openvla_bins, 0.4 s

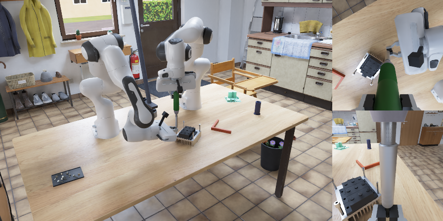R 48 102 1433, 91 -7 41, 41 36 -84, 4. L 52 -75 1356, 3 91 41, -99 9 -14, 30. Camera 845, -3 -91 -41

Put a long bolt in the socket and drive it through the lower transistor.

128 128 128 128 128 128 60 128 128 128 128 128 128 1
